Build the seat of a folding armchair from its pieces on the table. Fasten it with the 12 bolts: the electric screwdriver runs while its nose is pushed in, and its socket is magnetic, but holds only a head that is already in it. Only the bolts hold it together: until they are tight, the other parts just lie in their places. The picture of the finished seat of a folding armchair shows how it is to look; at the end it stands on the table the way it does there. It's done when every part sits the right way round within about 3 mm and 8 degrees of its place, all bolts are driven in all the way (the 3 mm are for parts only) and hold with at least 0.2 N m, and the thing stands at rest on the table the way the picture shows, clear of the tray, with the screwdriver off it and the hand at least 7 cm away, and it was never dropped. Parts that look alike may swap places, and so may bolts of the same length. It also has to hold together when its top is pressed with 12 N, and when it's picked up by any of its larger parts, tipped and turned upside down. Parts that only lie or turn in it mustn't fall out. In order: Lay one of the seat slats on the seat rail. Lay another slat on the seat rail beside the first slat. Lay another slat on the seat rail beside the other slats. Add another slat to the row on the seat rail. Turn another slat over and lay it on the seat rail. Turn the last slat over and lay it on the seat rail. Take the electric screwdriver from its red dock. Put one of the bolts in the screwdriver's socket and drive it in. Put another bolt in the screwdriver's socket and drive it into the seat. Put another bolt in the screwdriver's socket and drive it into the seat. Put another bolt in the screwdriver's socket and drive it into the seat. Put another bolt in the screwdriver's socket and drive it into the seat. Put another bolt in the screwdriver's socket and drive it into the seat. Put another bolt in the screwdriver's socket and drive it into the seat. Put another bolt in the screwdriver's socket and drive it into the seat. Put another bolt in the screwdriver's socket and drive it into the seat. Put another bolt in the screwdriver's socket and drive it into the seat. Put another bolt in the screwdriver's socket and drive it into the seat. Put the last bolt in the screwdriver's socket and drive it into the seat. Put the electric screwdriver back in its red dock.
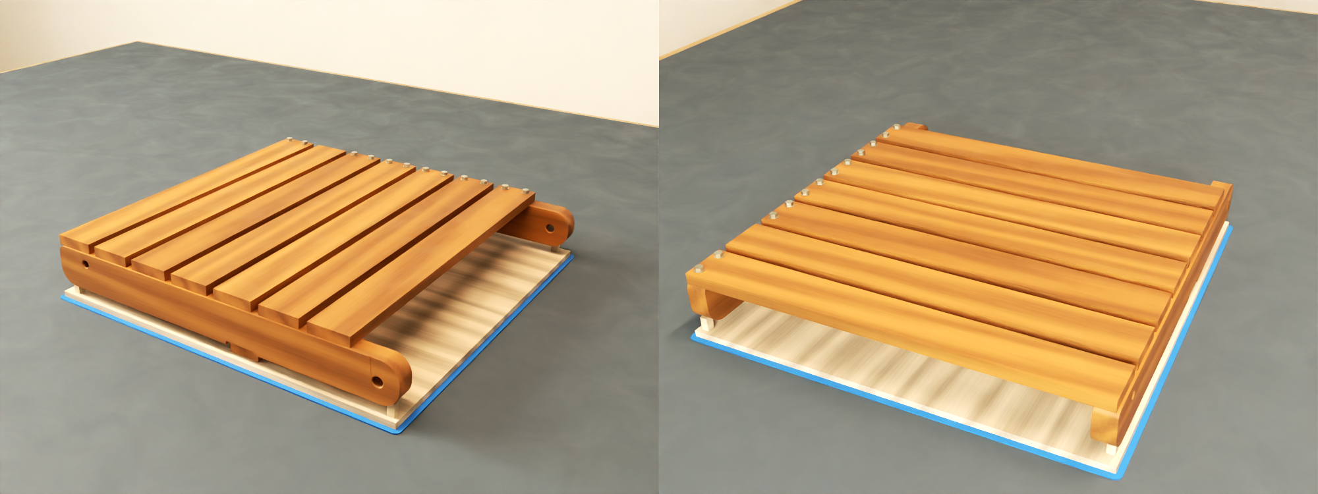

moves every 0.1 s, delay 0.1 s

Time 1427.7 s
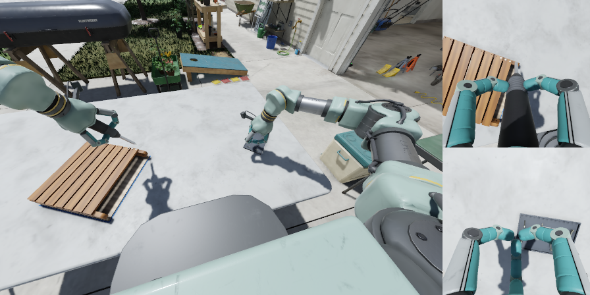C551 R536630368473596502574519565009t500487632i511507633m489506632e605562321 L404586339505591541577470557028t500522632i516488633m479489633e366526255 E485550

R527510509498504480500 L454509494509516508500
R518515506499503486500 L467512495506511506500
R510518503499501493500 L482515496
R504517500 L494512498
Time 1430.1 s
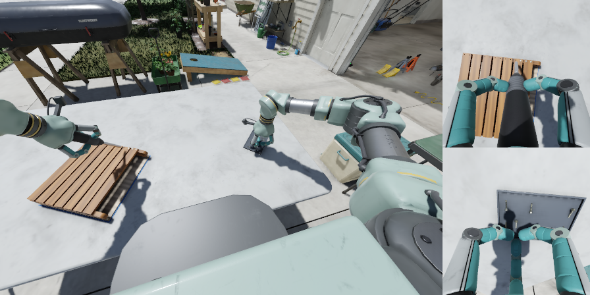C551 R548639372500600500580500560009t500487632i511507633m489506632e599562326 L384595337505586550590474536028t500522632i516488633m479489633e359535241 E485550

hold
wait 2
Lm516511489
hold
hold
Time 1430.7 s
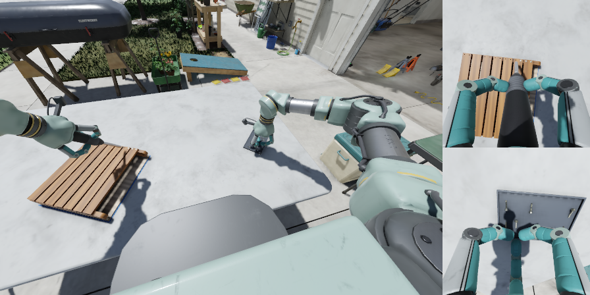C551 R548639372500600500580500560009t500487632i511507632m489506632e599562326 L384595337505586550590474536028t500522632i516489633m479489633e359535241 E485550

Li484513487
hold
hold
hold
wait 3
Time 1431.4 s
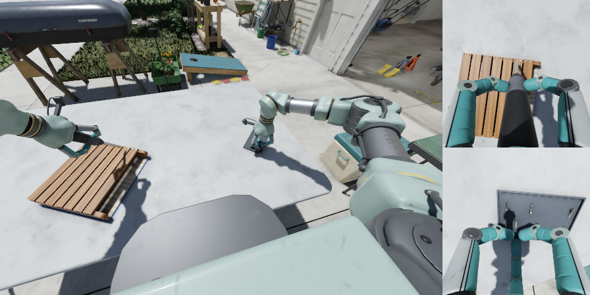C551 R548639372500600500580500560009t500487632i511507632m489506632e599562326 L384595337505586550590474536028t500522632i516489633m479490633e359535241 E485550

hold
hold
hold
hold
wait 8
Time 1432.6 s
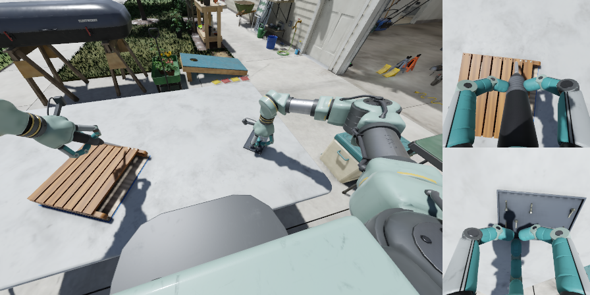C551 R548639372500600500580500560009t500487632i511507632m489506632e599562326 L384595337505586550590474536028t500522632i516489633m479490633e359535241 E485550

hold
hold
hold
hold
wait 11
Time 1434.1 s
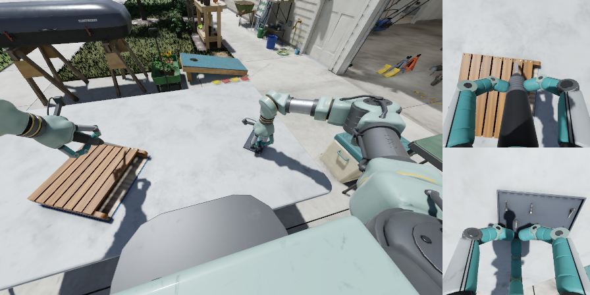C551 R548639372500600500580500560009t500487632i511507633m489506632e599562326 L384595337505586550590474536028t500522632i516489633m479490633e359535241 E485550

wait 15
Lt500485489m517511489
hold
hold
hold
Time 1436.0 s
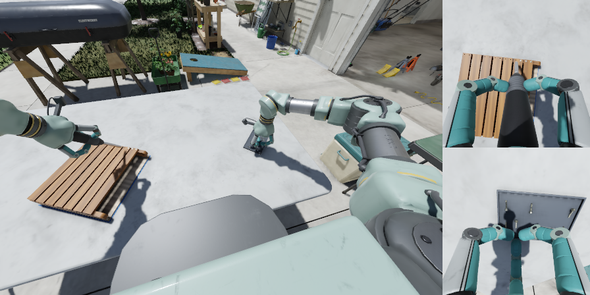C551 R548639372500600500580500560009t500487632i511507632m489506632e599562326 L384595337505586550590474536028t500522632i516489633m479490633e359535241 E485550

hold
hold
hold
hold
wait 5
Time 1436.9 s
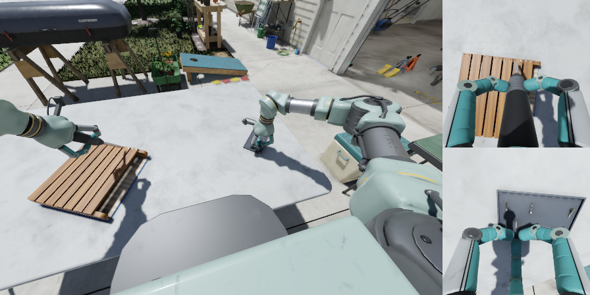C551 R548639372500600500580500560009t500487632i511507633m489506632e599562326 L384595337505586550590474536028t500522632i516489633m479490633e359535241 E485550

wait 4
R501499499
R501503499 L501498499
R501507499 L501499500
R501510498500499500500 L501500502
R500510498 L501501503
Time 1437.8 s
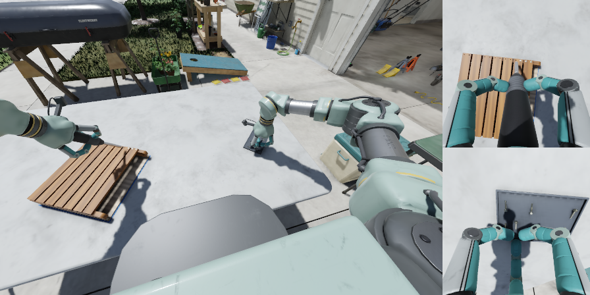C550 R548641372500600500580500560009t500487632i511507633m489506632e598562326 L384595337505586550590474536028t500522632i516489633m479490633e359535242 E485550

R500509499 L501501503
R500507500 L501501503
R501505500 L501501503
R501504499 L501500503
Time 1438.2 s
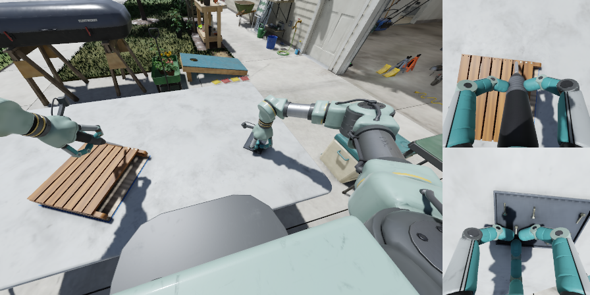C551 R548645372500600500579500561009t500487632i511507633m489506632e598564326 L384597339506586550590474536028t500522632i516489633m479490633e360535243 E485550

R501503499 L501499502
R500502499t500505500i496498500m504498500
R500502499 L501498499
R500502498t500505500i496497500
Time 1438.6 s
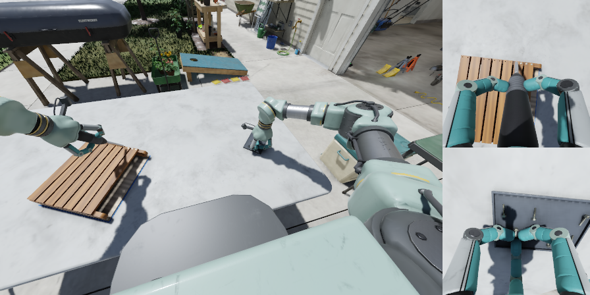C551 R548646372500600500579500561005t500490632i510506632m491505632e597565326 L384597340505586550590474536028t500522632i516489633m479490633e360535244 E485550

Rt500504500i496498500m504498500
Rt500502501i499499501 L501498499500500501500
Rt500500499i499499499m501499499
R501502499500500500500t500502497i496497496m504497496
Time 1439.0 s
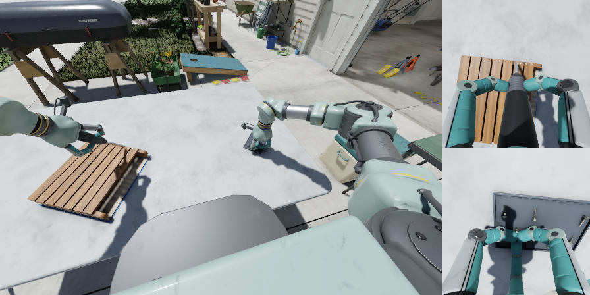C550 R548646372500600500579500561000t500493633i507505633m493505633e597566327 L384598340505586550590474536028t500522632i516489633m479490633e360535245 E485550

R501500498t500503497
R500496498
R500493498
R501491499
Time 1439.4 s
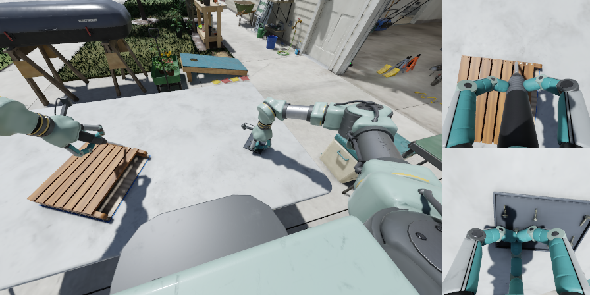C551 R547646372500600500579500561000t500492632i507504632m493504632e597565326 L384598340505586550590474536028t500522632i516489633m479490633e360535245 E485550

R502489498
R502487498
R501486498
R500486498
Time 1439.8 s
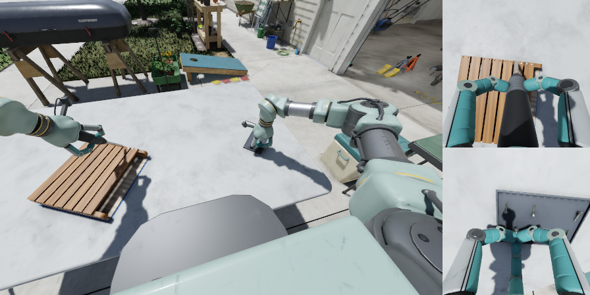C551 R548642372500600500579500561000t500492632i507504632m493504632e598564326 L384598340505586550590474536028t500522632i516489633m479490633e360535245 E485550

R500490498
hold
hold
hold
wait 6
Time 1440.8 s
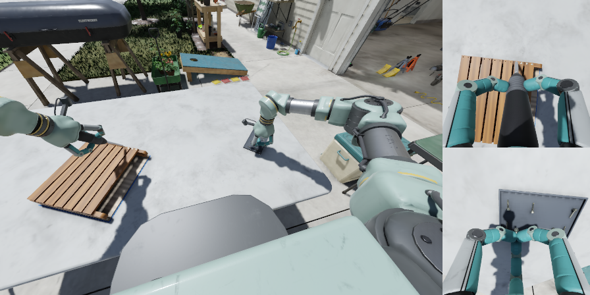C551 R548639371500600500579500561000t500492632i507504632m493504632e599562326 L384598340505586550590474536028t500522632i516489633m479490633e360535245 E485550

hold
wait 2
Ri496498498
hold
hold
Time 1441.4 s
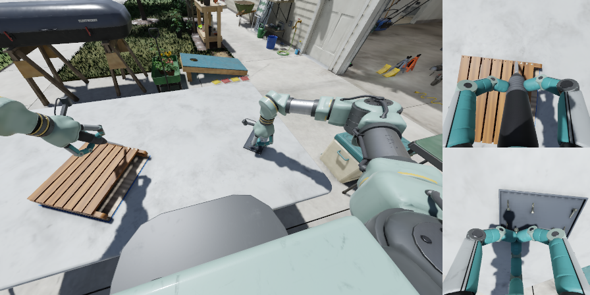C551 R548639371500600500579500561000t500492632i507504632m493504632e599562326 L384598340505586550590474536028t500522632i516489633m479490633e360535245 E485550

hold
hold
hold
Li484512487
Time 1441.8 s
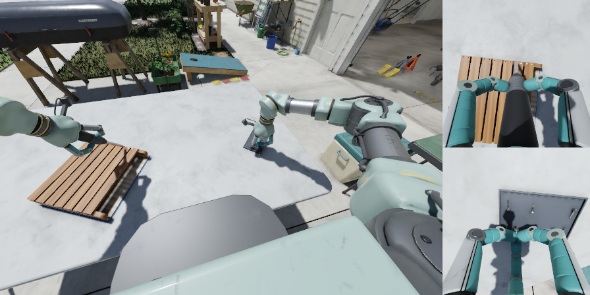C551 R548639371500600500579500561000t500492632i507504632m493504632e599562326 L384598340505586550590474536028t500522632i516489633m479490633e360535245 E485550

hold
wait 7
Ri497497497
hold
hold
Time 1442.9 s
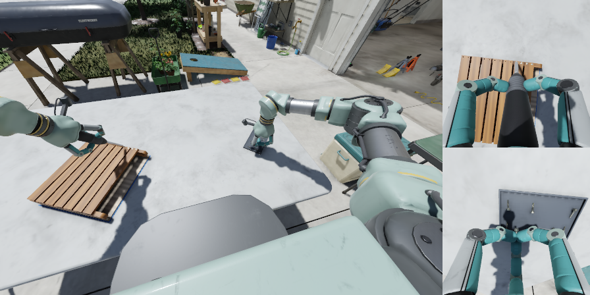C551 R548639371500600500579500561000t500492632i507504632m493504632e599562326 L384598340505586550590474536028t500522632i516488633m479490633e360535245 E485550

hold
hold
hold
Lt500485490
hold
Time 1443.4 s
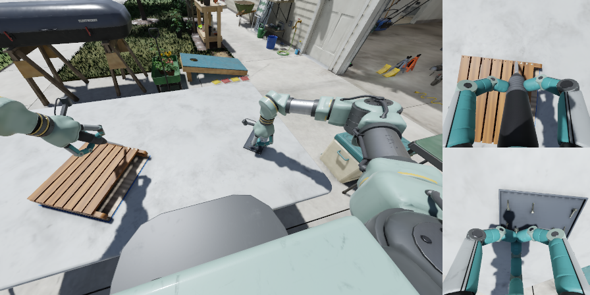C551 R548639371500600500579500561000t500492632i507504632m493504632e599562326 L384598340505586550590474536028t500522632i516488633m479490633e360535245 E485550

hold
hold
hold
hold
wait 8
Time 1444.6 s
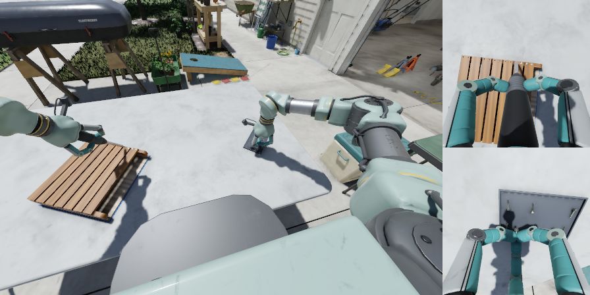C551 R548639371500600500579500561000t500492632i507504632m493504632e599562326 L384598340505586550590474536028t500522632i516489633m479490633e360535245 E485550

hold
hold
hold
Lm517511488
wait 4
L501498499
L501499498
hold
L501499497
L500499497
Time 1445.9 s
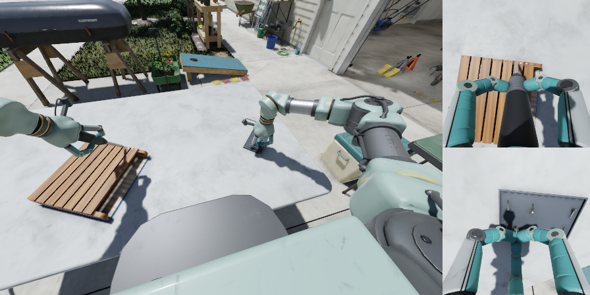C551 R548639371500600500579500561000t500492632i507504632m493504632e599562326 L384598340505586550590474536028t500522632i516488633m479490633e360535245 E485550

L500500497
hold
hold
L500497500499500500500
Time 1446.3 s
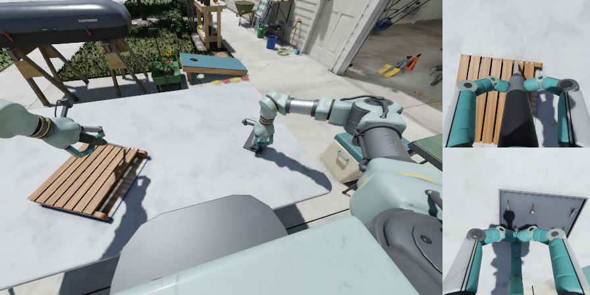C551 R548639371500600500579500561000t500492632i507504632m493504632e599562326 L384599339505586550590474536028t500522632i516489633m479490633e360536244 E485550

L500497501498500500500
L501494507494500501500
L502492512490500502500
L503490517486500502500
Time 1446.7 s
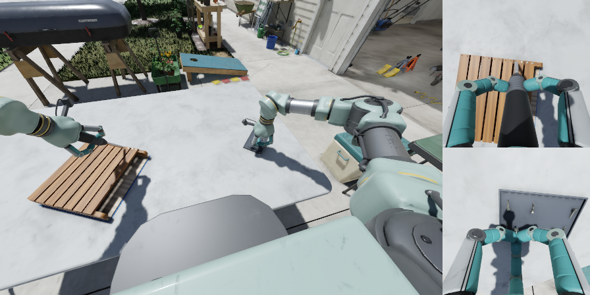C550 R548639372500600500579500561000t500492632i507504632m493504632e599562326 L384598340505588547590476536028t500522632i516488633m479490633e361535247 E485550

L504491520484500502500i483513486
L504491522483500502500
L504491524482500502500
L504493525482499502500m518512487
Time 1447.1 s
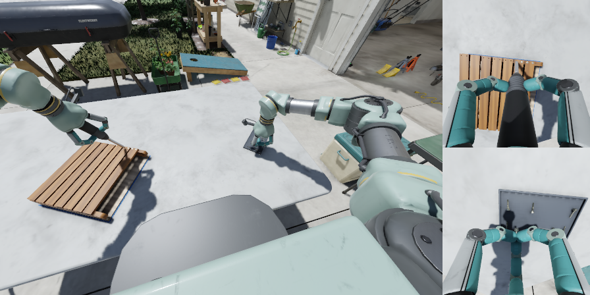C551 R548639372500600500579500561000t500492632i507504632m493504632e599562326 L384595348503596529590485540028t500522632i516489633m479490633e369528263 E485550

L504495524483499502500
L503496522485500502500
L502495518488500501500t500484489
L501496511
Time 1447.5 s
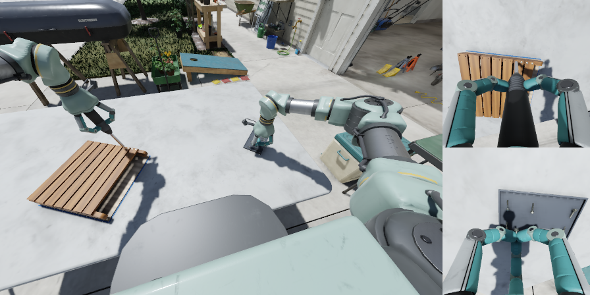C551 R548639371500600500579500561000t500492632i507504632m493504632e599562325 L385594357501600506590496543028t500522632i516489633m479490633e384527282 E485550

hold
L499497498500500501500
hold
L500497498i483512486m517511488
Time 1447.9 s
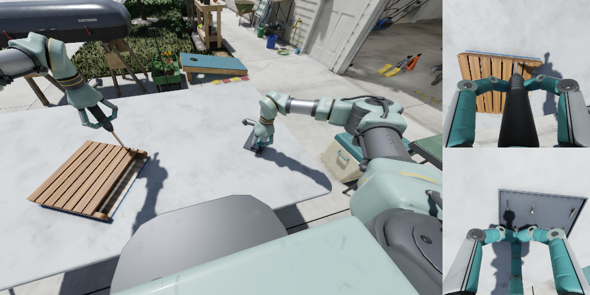C551 R548639371500600500579500561000t500492632i507504632m493504632e599562325 L386594360501600500590499543028t500522632i516489633m479490632e391528289 E485550

hold
hold
R500499499
hold
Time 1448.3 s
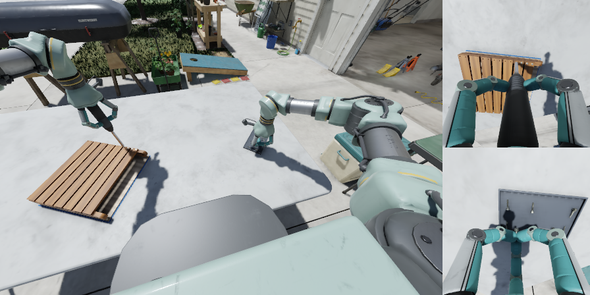C551 R548639371500600500579500561000t500492632i507504632m493504632e599562325 L386594360500600500590500543028t500522632i516489633m479490632e391528289 E485550

hold
L501499498
L501500499
L500501499499500499500
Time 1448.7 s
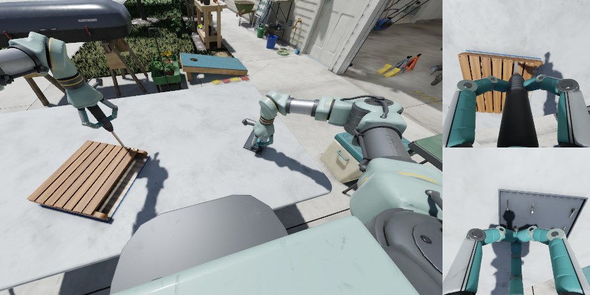C551 R548639371500600500579500561000t500492632i507504632m493504632e599562326 L386594360500600500590500543028t500522632i516489633m479490632e391528289 E485550

L500501499
L501501498
L501502497
L501502496
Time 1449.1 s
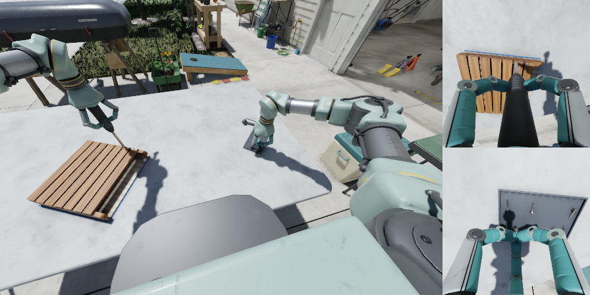C551 R548639371500600500579500561000t500492632i507504632m493504632e599562325 L386595360501600499590499543028t500522632i516489633m479490632e392529290 E485550

L500503496
L500498498
hold
Lm518512488
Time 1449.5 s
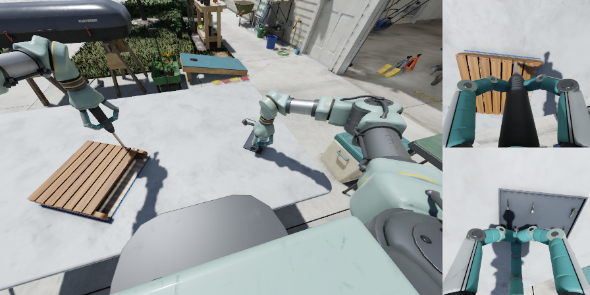C551 R548639371500600500579500561000t500492632i507504632m493504632e599562326 L386595360501600500590499543028t500522632i516489633m479490632e392530290 E485550

hold
hold
hold
Li482512486
